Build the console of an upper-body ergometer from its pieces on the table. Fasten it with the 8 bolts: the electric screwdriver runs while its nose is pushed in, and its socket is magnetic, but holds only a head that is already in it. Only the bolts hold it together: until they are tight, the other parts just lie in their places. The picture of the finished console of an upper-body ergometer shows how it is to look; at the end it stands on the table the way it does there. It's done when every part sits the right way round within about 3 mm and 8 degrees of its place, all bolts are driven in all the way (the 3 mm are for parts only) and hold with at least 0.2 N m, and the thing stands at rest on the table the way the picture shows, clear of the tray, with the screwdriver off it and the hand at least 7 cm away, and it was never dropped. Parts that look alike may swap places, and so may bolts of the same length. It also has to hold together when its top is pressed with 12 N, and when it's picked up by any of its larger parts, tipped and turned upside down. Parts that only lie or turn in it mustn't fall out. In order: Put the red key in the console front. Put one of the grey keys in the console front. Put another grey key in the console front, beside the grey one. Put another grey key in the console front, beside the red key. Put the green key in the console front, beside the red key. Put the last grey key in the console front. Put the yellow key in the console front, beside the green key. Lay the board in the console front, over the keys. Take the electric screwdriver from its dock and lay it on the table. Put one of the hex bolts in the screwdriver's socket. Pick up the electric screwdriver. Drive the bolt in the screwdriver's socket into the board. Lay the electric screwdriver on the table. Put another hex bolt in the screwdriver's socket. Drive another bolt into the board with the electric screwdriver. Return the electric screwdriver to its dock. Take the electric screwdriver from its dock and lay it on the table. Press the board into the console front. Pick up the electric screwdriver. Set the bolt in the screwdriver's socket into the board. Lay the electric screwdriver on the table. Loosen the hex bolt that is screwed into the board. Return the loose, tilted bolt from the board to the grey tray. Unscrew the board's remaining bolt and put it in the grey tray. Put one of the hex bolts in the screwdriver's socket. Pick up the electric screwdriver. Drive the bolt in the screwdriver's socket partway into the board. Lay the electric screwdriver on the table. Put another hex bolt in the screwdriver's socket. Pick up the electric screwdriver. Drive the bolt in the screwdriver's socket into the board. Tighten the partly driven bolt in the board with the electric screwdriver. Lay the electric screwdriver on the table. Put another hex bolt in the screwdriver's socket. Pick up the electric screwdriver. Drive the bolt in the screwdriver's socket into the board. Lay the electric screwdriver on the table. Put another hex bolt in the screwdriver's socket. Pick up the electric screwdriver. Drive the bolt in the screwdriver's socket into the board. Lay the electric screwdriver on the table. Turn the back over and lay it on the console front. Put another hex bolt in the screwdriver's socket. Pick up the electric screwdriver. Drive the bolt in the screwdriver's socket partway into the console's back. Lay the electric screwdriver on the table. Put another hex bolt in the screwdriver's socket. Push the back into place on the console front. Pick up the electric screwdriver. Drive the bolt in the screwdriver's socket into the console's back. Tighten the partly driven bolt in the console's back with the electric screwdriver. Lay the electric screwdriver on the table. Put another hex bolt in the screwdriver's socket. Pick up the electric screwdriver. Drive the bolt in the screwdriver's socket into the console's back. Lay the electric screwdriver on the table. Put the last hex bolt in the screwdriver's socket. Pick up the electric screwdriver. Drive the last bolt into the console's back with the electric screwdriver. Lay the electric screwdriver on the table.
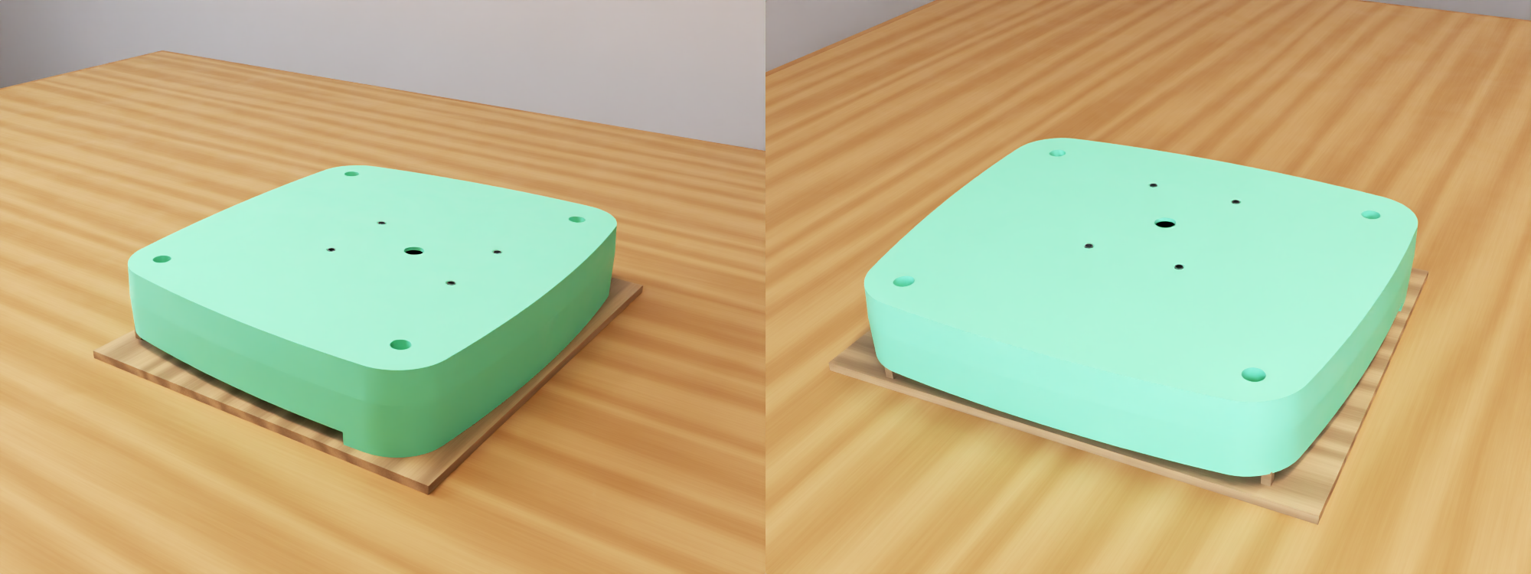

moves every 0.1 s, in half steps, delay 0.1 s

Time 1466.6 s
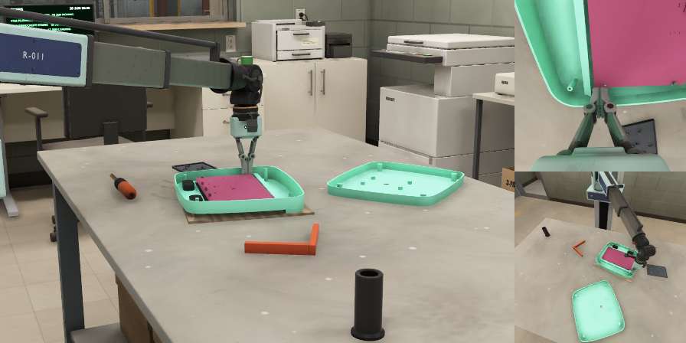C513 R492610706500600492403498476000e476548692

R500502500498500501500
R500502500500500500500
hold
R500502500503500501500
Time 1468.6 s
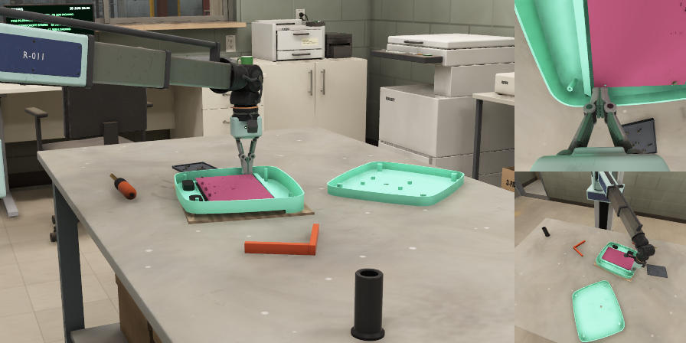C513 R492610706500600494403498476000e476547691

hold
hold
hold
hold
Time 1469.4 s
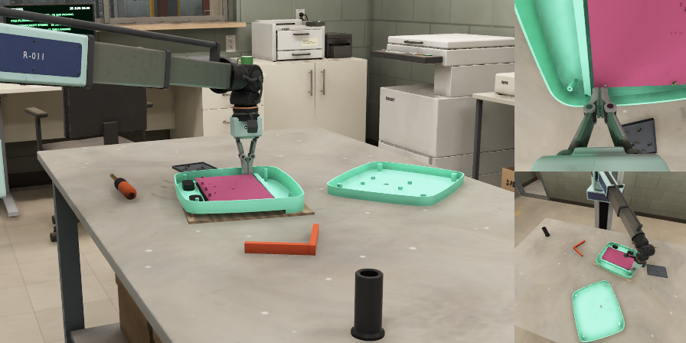C513 R492610706500600494403498476000e476547691

hold
hold
hold
hold
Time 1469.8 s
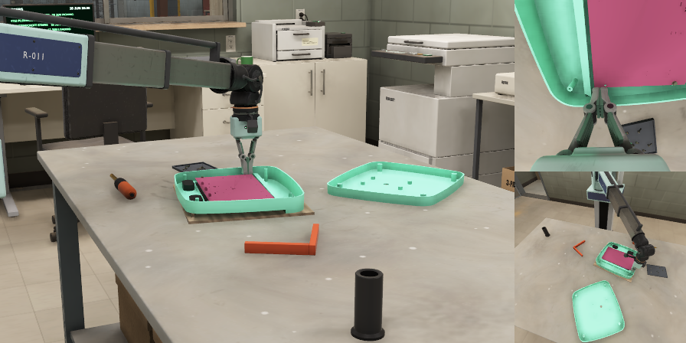C513 R492610706500600494403498476000e476547691

hold
hold
hold
hold
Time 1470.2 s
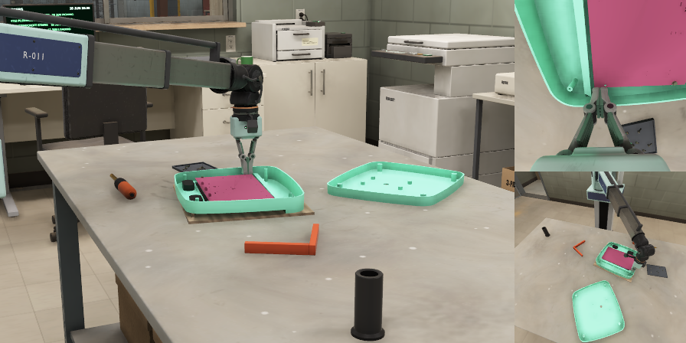C513 R492610706500600494403498476000e476547691

hold
hold
hold
hold
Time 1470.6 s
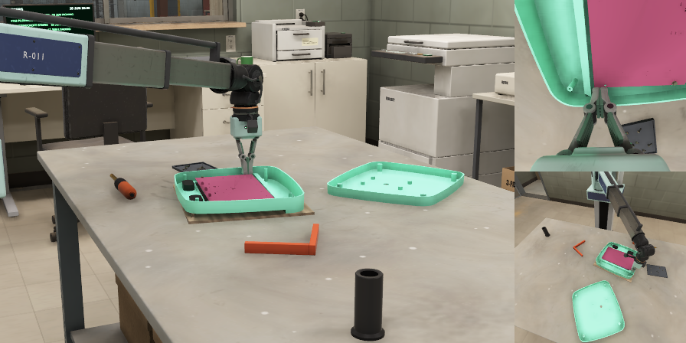C513 R492610706500600494403498476000e476547691

hold
hold
hold
hold
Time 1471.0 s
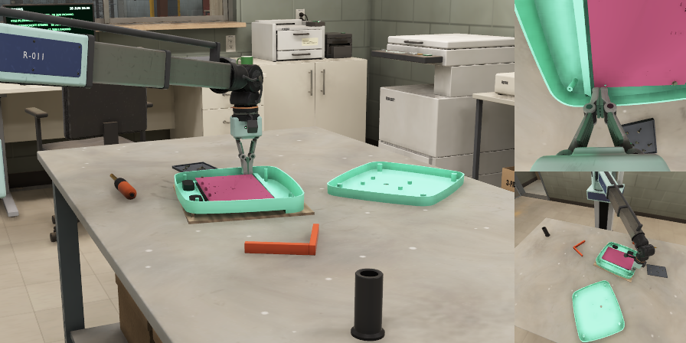C513 R492610706500600494403498476000e476547691

hold
hold
hold
hold
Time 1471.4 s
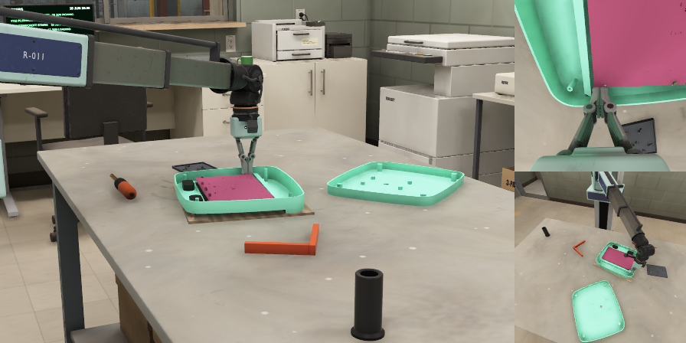C513 R492610706500600494403498476000e476547691

R502500499505500502500
R502498499508500503500
R501498497511500502500
R499504498511502502500
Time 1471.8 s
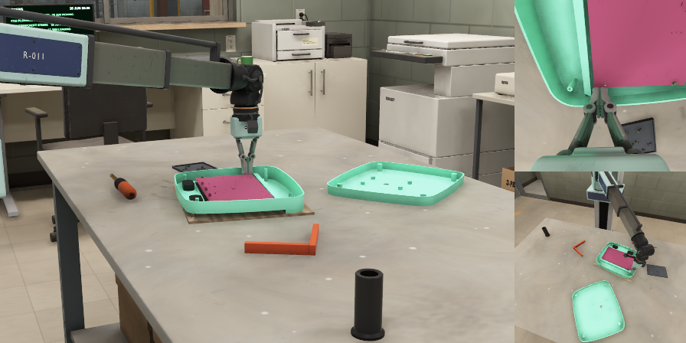C513 R492610706499600496403498476000e477547690

R501502497514502503500
R501504497514502503500
R501504497517500504500
R501504497517500504500
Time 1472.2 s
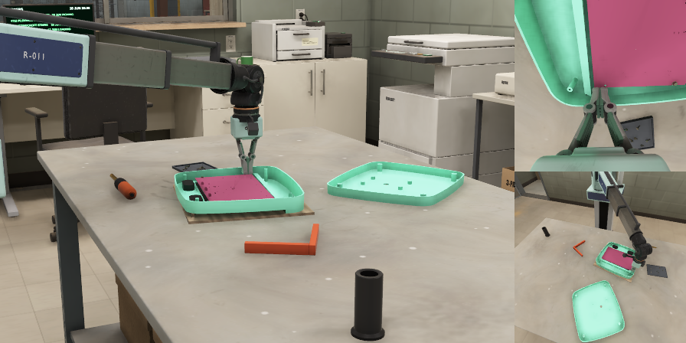C513 R492610706499600500403499476000e477547687

R501504497517500506500
R501504497517502506500
R500504496517502504500
R500502496514500503500
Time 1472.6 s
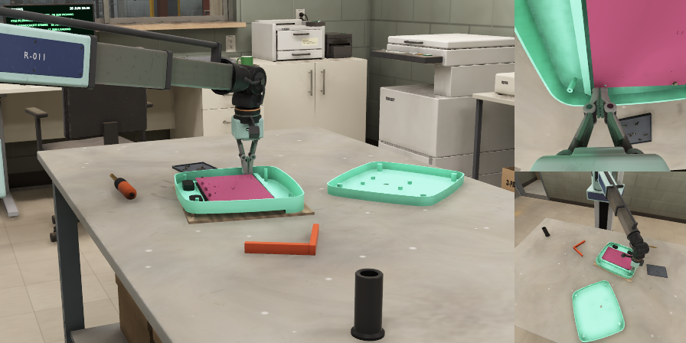C513 R492610706496600508403498476000e478547683

hold
hold
R501500497
hold
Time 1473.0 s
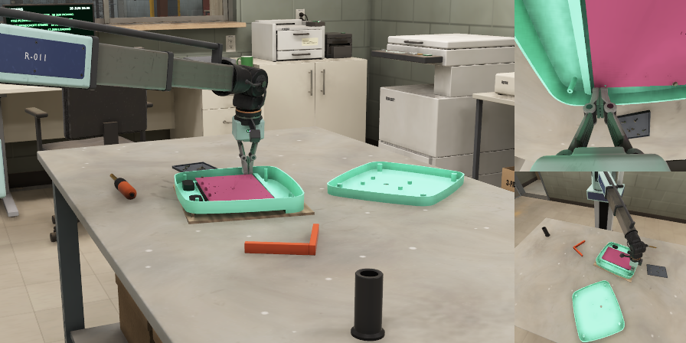C513 R492610706495599514403499476000e478547679

hold
hold
hold
hold
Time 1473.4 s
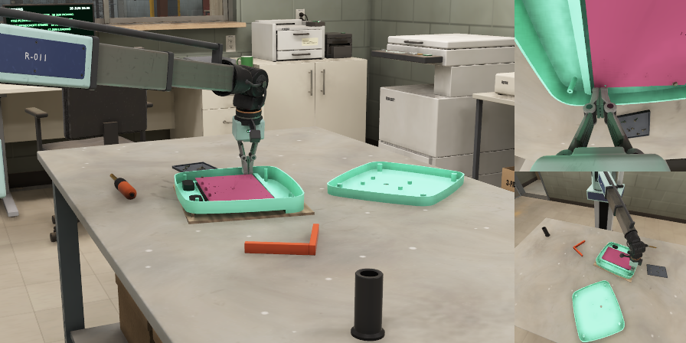C513 R492610706495599514403499475000e478547679

hold
hold
hold
hold
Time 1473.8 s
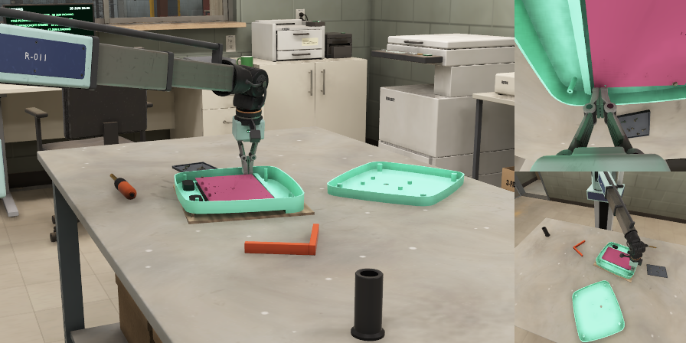C513 R492610706495599514403499475000e478547679

hold
hold
hold
hold
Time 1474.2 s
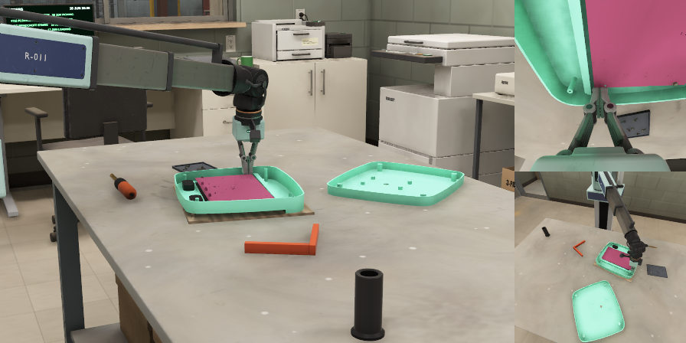C513 R492610706495599514403499475000e478547679

hold
hold
hold
hold
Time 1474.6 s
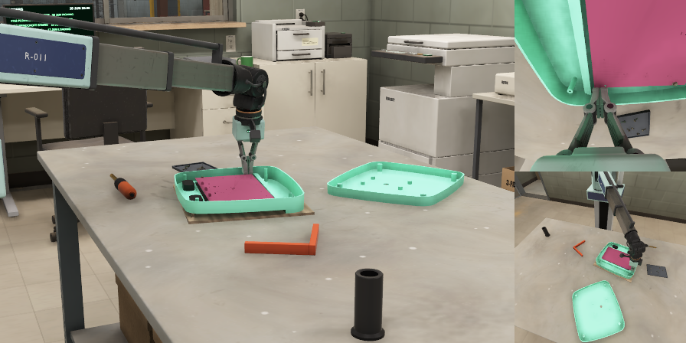C513 R492610706495599514403499475000e478547679

hold
hold
hold
hold
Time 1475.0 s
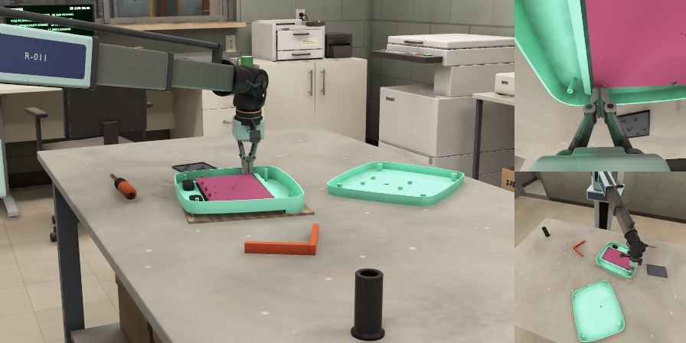C513 R492610706495599514403499475000e479547679

hold
hold
hold
hold
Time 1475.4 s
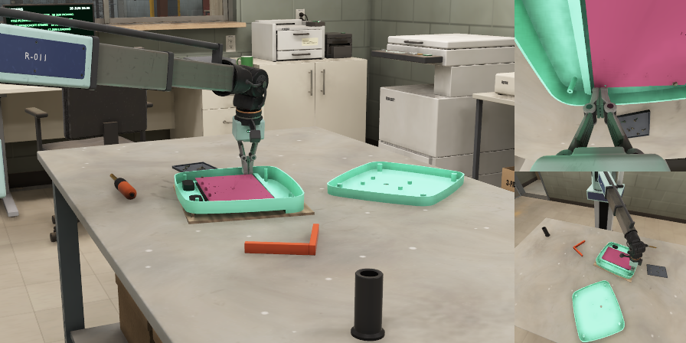C513 R492610706495599514403499475000e479547679

hold
hold
hold
hold
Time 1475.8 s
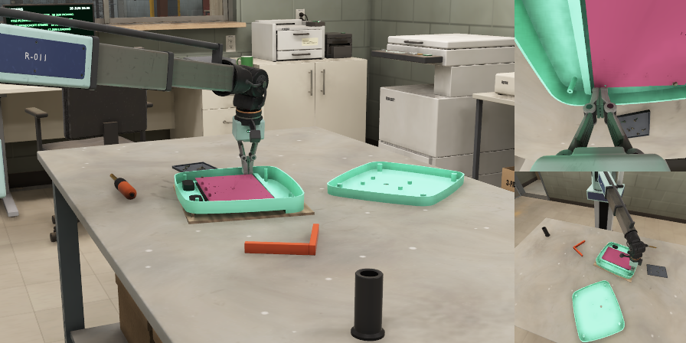C513 R492610706495599514403499475000e479547679

hold
hold
hold
hold
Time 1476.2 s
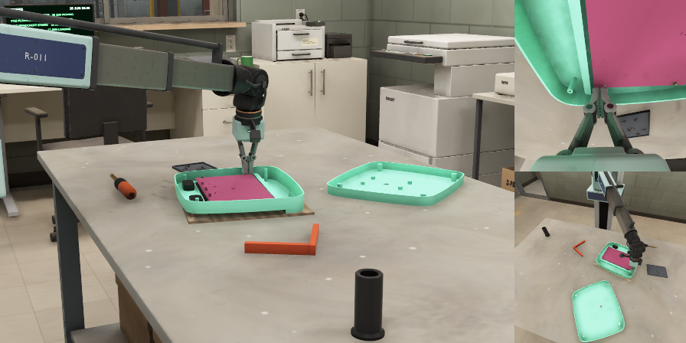C513 R492610706495599514403499475000e479547679

hold
hold
hold
hold
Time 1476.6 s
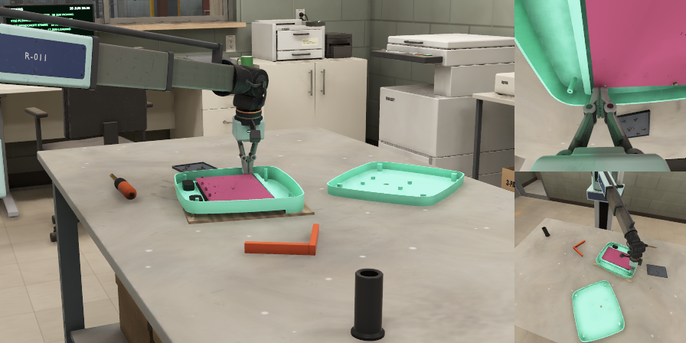C513 R492610706495599514403499475000e479547679

hold
hold
hold
hold
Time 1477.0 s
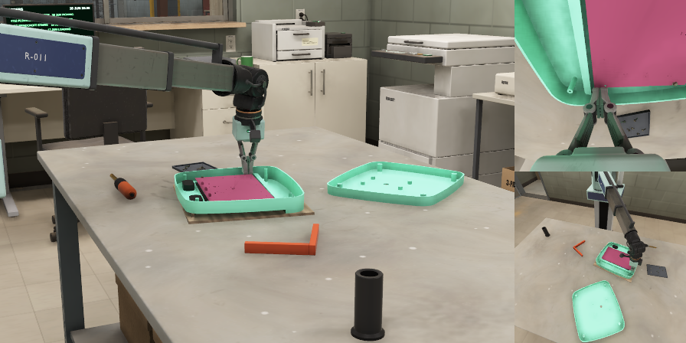C513 R492610706495599514403499475000e479547679

hold
hold
hold
hold
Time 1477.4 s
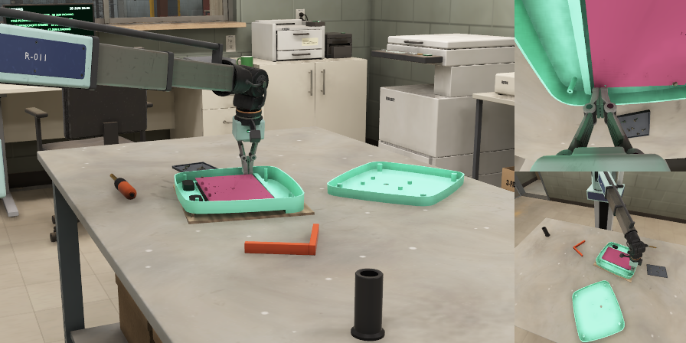C513 R492610706495599514403499475000e479547679

hold
hold
hold
hold
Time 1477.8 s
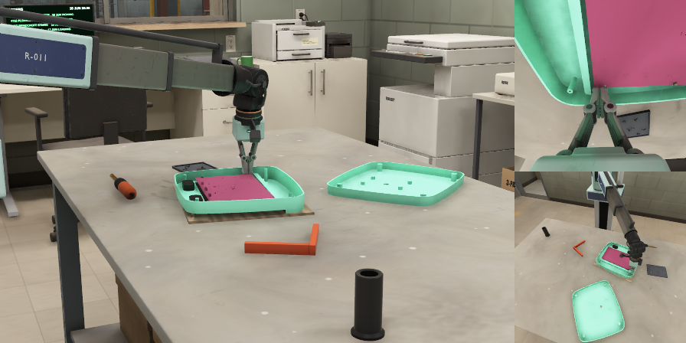C513 R492610706495599514403499475000e479547679

hold
hold
hold
hold
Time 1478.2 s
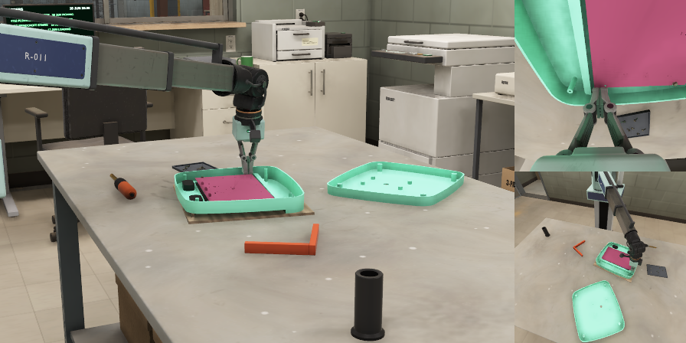C513 R492610706495599514403499475000e479547679

hold
hold
hold
hold
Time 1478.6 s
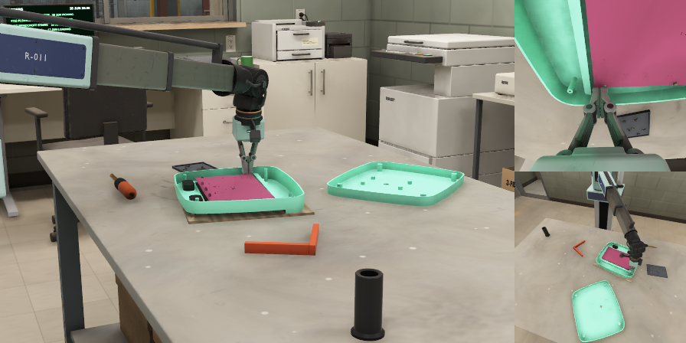C513 R492610706495599514403499475000e479547679

hold
hold
hold
hold
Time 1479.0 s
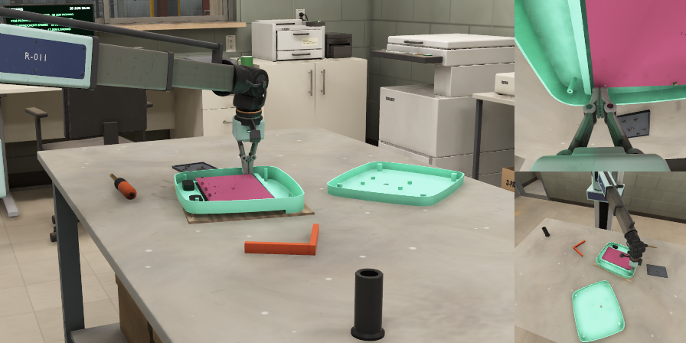C513 R492610706495599514403499475000e479547679

hold
hold
hold
hold
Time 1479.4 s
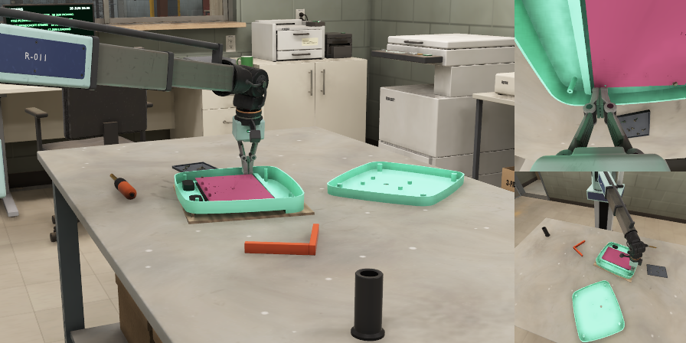C513 R492610706495599514403499475000e479547679

hold
hold
hold
hold
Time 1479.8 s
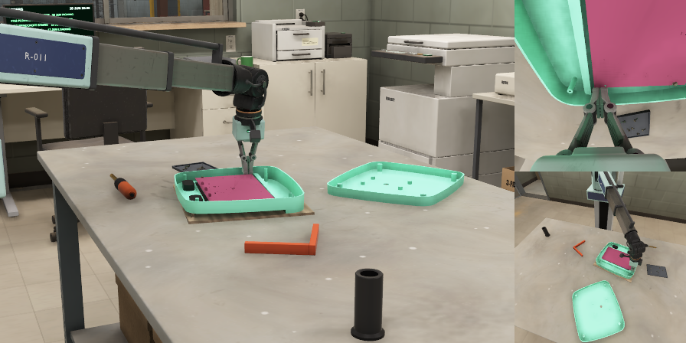C513 R492610706495599514403499475000e479547679

hold
hold
hold
hold
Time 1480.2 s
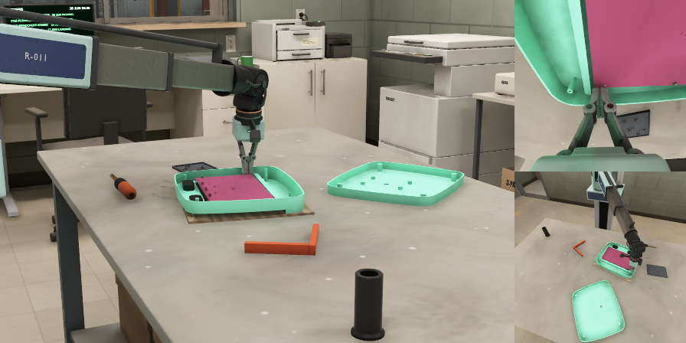C513 R492610706495599514403499475000e479547679

hold
hold
hold
hold
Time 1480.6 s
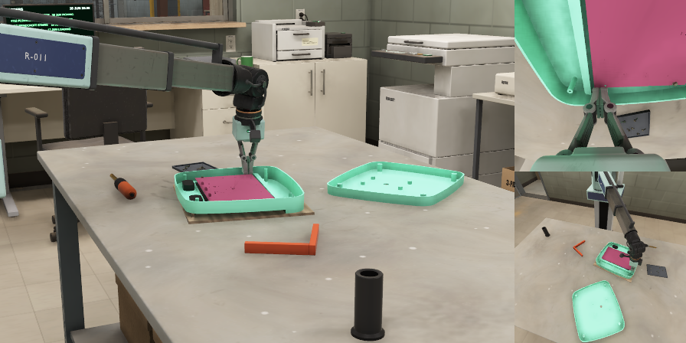C513 R492610706495599514403499475000e479547679

hold
hold
R501496497
R501492497
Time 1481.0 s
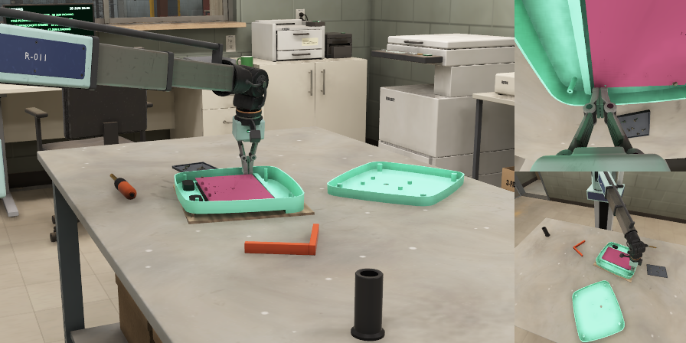C513 R492610706495599514403499475000e479547679

R500488496
R500500500500500500500
hold
hold
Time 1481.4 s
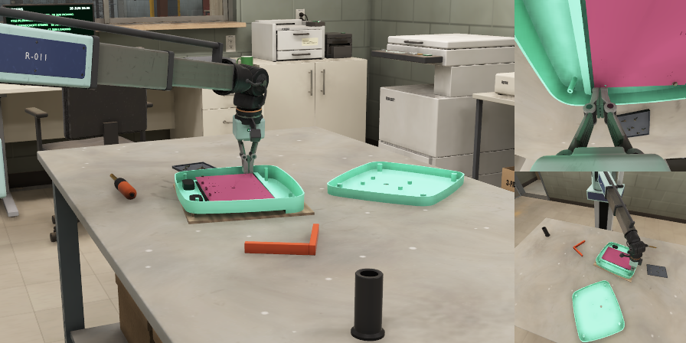C513 R492610706495599514403499476000e479547679

hold
R499500498
hold
hold
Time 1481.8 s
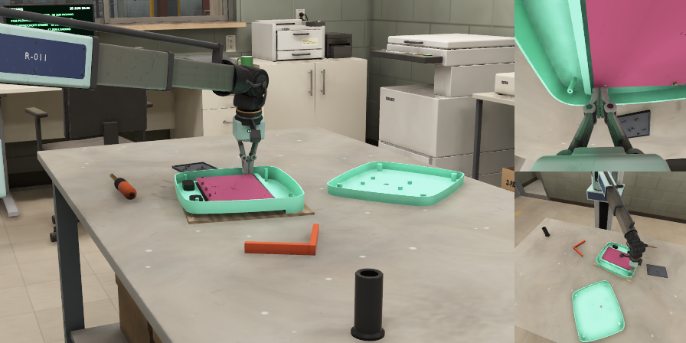C513 R492610706495599514403499476000e479547679

hold
hold
hold
hold
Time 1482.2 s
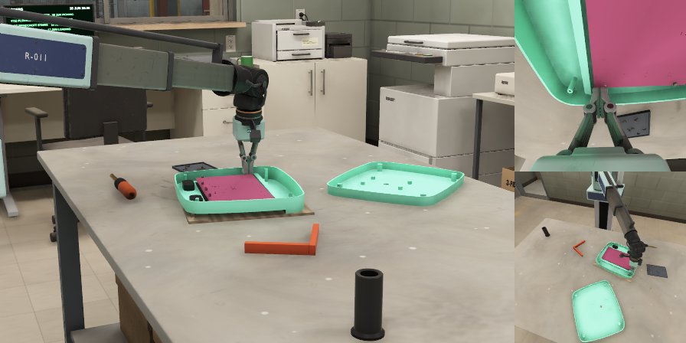C513 R492610706495599514403499476000e479547679

hold
hold
hold
hold
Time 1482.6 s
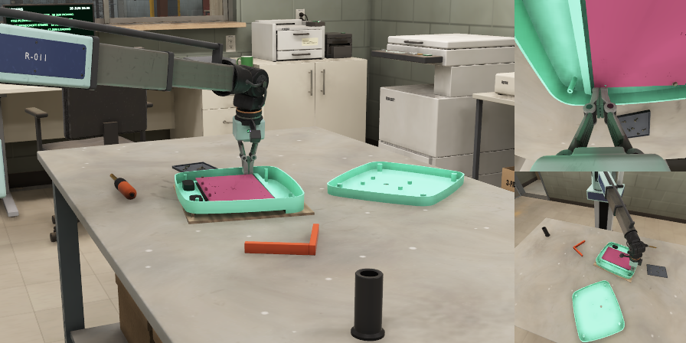C513 R492610706495599514403499476000e479547679

hold
hold
hold
hold
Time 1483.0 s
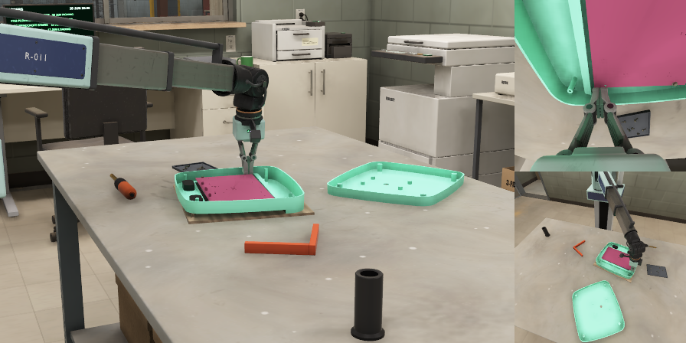C513 R492610706495599514403499476000e479547679

hold
hold
hold
hold
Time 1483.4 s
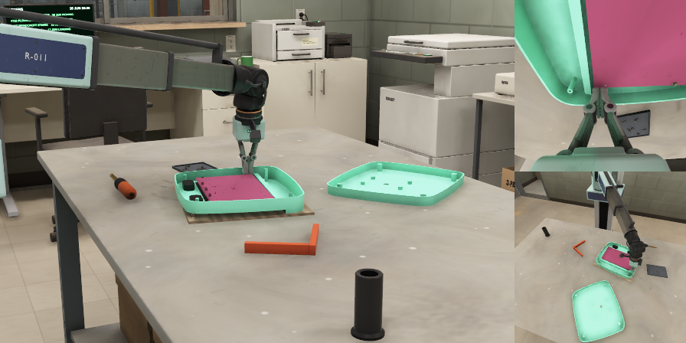C513 R492610706495599514403499476000e479547679

hold
hold
hold
hold
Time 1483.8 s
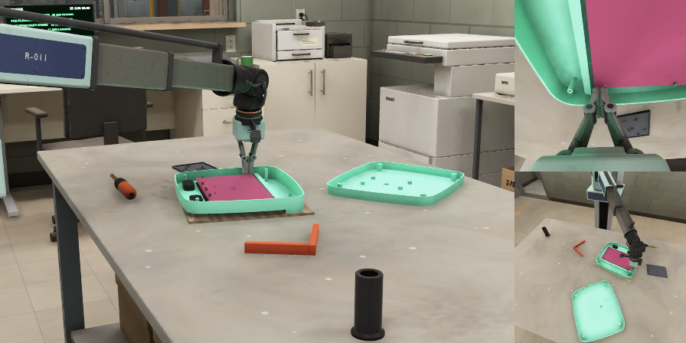C513 R492610706495599514403499476000e479547679

hold
hold
hold
hold
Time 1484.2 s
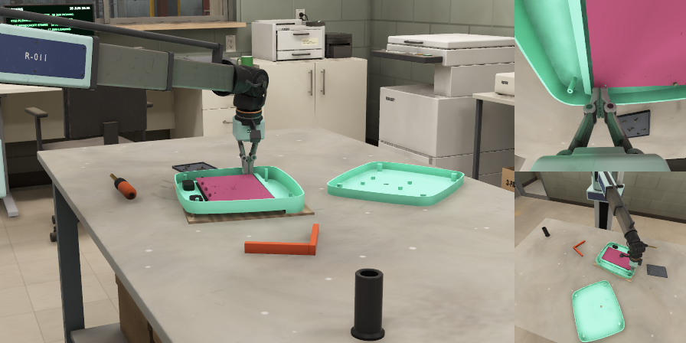C513 R492610706495599514403499476000e479547679

hold
hold
hold
hold
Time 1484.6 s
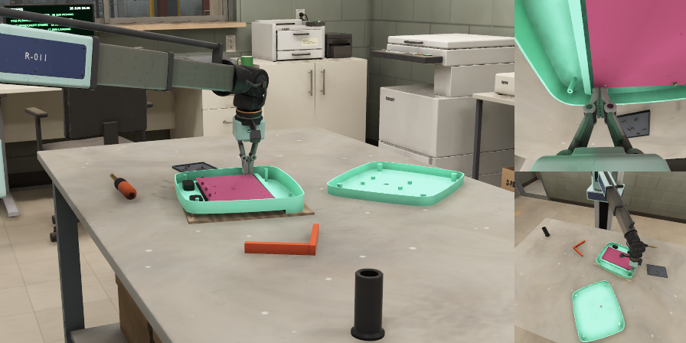C513 R492610706495599514403499476000e479547679

hold
hold
hold
hold
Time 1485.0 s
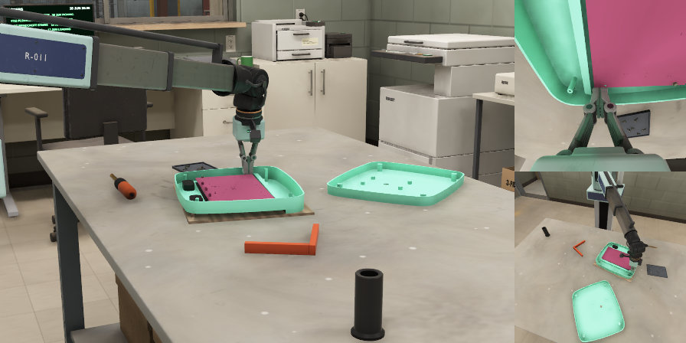C513 R492610706495599514403499476000e479547679

hold
hold
hold
hold
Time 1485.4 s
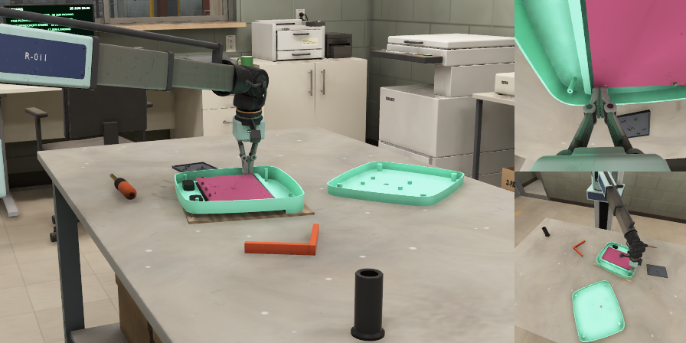C513 R492610706495599514403499476000e479547679

hold
hold
hold
hold
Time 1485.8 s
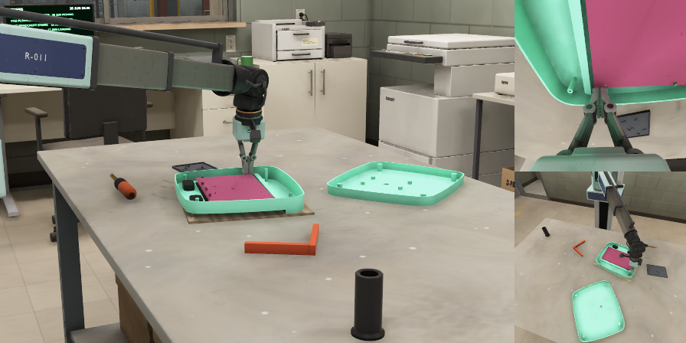C513 R492610706495599514403499476000e479547679

hold
hold
hold
hold
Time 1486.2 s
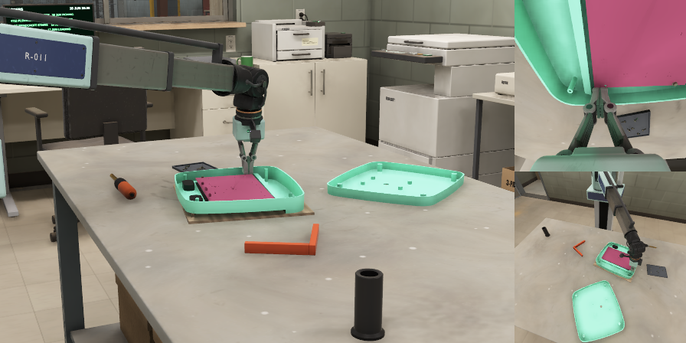C513 R492610706495599514403499476000e479547679

hold
hold
hold
hold
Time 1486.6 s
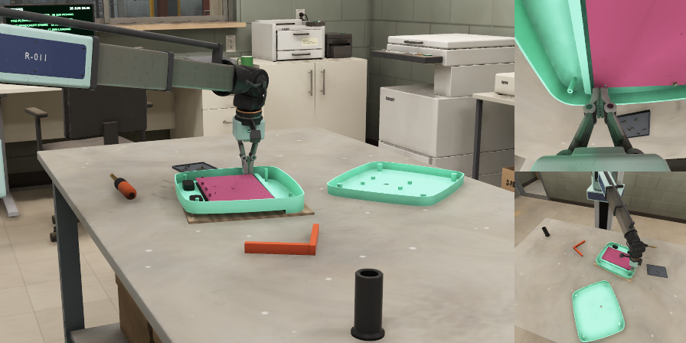C513 R492610706495599514403499476000e479547679

hold
hold
hold
hold
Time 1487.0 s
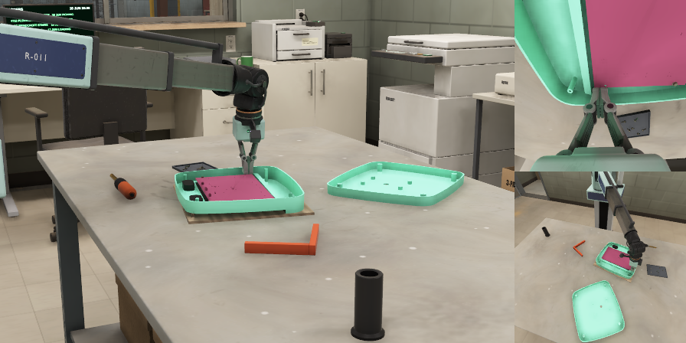C513 R492610706495599514403499476000e479547679

hold
hold
hold
hold
